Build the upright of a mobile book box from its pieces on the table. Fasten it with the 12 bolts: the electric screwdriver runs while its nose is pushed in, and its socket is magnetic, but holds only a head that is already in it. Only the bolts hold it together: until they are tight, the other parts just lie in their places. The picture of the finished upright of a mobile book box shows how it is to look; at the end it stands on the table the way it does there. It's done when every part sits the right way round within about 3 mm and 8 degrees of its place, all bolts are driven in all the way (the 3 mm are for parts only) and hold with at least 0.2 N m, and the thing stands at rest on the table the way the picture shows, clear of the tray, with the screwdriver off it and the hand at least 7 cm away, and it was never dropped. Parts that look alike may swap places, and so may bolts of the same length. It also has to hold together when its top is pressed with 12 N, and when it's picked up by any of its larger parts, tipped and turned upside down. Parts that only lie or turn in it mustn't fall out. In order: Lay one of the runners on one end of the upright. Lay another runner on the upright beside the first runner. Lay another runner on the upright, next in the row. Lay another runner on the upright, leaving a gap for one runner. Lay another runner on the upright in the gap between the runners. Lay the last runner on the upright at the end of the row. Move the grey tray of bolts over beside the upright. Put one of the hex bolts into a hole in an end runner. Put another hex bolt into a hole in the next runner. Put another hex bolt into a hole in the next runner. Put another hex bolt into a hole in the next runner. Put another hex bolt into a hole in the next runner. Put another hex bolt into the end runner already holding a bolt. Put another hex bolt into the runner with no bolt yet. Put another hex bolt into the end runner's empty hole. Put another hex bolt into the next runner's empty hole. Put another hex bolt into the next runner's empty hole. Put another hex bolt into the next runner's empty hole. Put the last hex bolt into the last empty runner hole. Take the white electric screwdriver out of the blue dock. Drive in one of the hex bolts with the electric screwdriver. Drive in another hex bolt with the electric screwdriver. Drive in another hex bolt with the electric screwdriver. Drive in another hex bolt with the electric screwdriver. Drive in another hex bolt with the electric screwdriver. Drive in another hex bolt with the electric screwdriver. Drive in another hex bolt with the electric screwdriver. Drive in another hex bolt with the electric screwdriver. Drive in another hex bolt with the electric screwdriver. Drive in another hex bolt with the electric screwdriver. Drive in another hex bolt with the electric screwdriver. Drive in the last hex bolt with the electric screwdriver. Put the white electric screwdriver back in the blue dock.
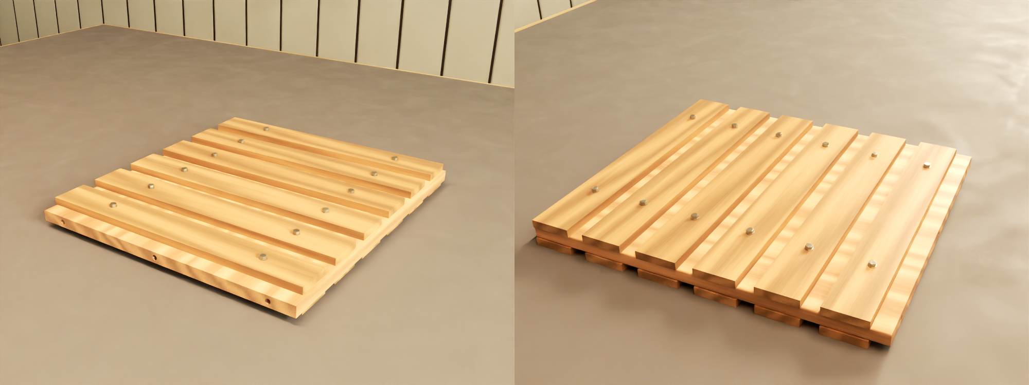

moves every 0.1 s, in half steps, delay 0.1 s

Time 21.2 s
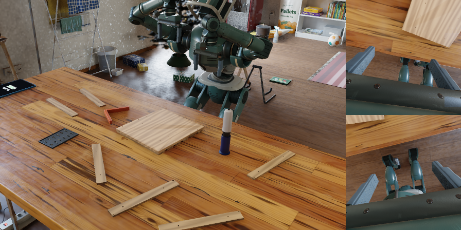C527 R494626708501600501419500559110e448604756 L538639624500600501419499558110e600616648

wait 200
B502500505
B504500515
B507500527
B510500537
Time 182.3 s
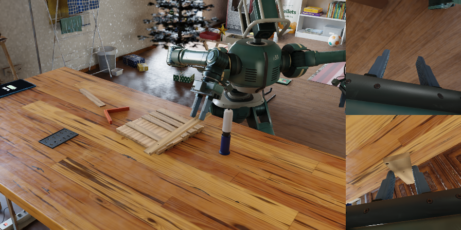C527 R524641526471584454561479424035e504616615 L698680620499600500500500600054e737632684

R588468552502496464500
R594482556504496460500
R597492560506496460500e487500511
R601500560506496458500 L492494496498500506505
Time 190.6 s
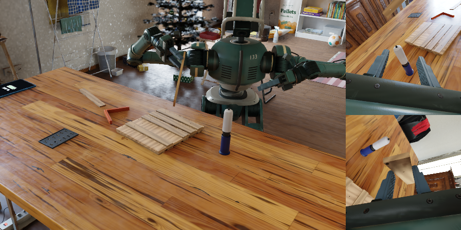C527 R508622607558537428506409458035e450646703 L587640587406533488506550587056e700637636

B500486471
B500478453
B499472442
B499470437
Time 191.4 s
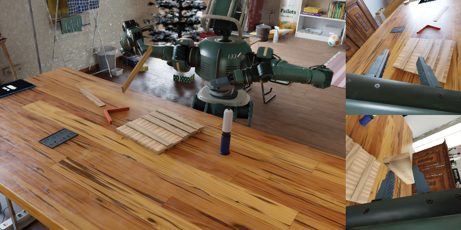C527 R466623635536537414494409458035e437646741 L537640594407533514530549582056e661637612

hold
hold
hold
hold
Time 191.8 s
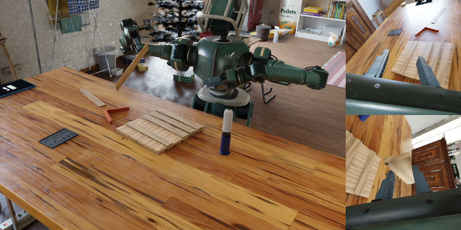C527 R463622638534537414493409458035e436646748 L533640595407533517532550581056e654637609

hold
hold
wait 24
R506500496502500498500
R520502489504500496500
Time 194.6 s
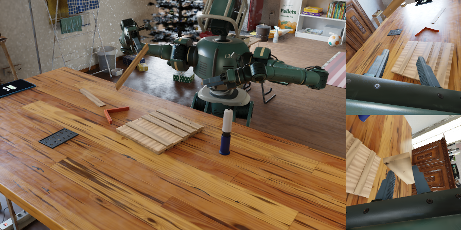C527 R463622638534537414493409458035e436646748 L533640595407533517532550581056e654637609

R541506476510498492500
R562510463517498487500
R576512453519498485500
R582514451521498483500
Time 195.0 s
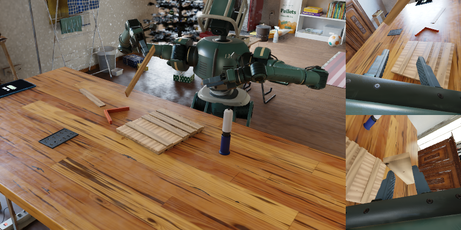C527 R473624632538543418487415449035e434642741 L533640595407533517532550581056e654637609

R584516450523498483500
R584518448523498485500e496456414
R586518450523500485500
R586514452523502485500
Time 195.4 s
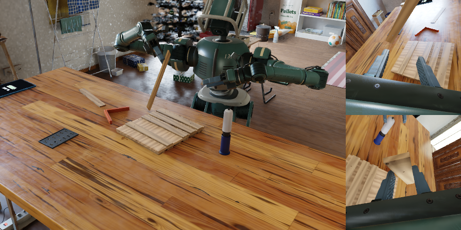C527 R492628621545551427478427435035e431634722 L533640595407533517532550581056e654637609

R584514452525500485500
R580516453525500485500
R576516455523502487500 L504500498
R570512459516502491500 L516500495
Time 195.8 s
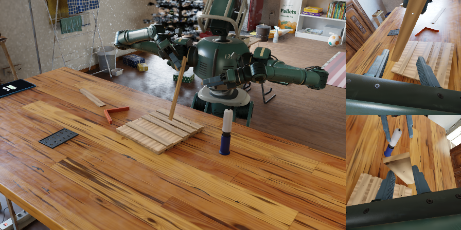C527 R510632611550559437470444423035e435625702 L533640595407533517532550581056e654637609

R561506467510500494500 L518502493
R545502476 L500500500
R527500485 L484500507
L486500507
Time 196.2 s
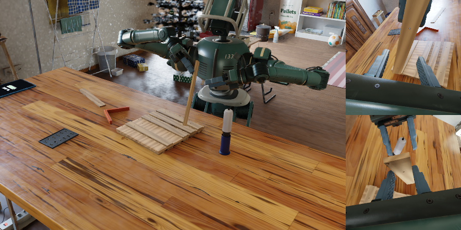C527 R522633604552562441468450419035e441620688 L534640595407532517532550581056e655638610

hold
hold
R500500500
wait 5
L498500500
L486500505
L474498511
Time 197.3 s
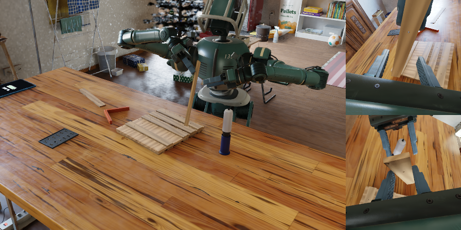C527 R523633604552561441468450420035e441620687 L533640595407533517532550581056e654638609

L463498516
L461498518
L467500515
L478500511
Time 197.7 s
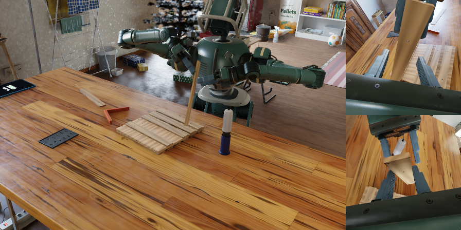C527 R523633604552561441468450420035e441620687 L526640598407533517532549581056e649635607

L488500505
hold
hold
L502500498500500500460
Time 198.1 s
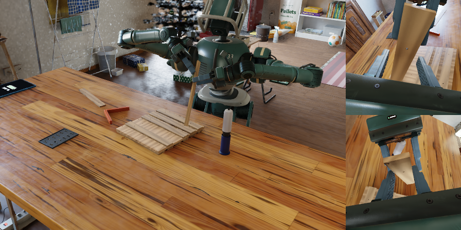C527 R523633604552561441468450420035e441620687 L522640600407533517532550581056e646634606

L502500500500500500460
L500500500500500500460
L500500500500500500460
L500500500500500500462
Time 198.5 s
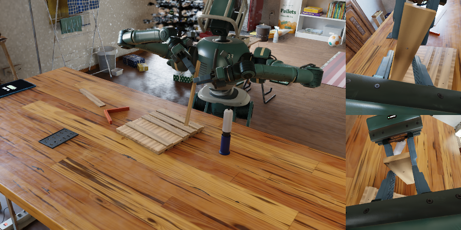C527 R523633604552561441468450420035e441620687 L522640600407533517532550581036e647634606

hold
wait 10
R500500500502500500519
hold
hold
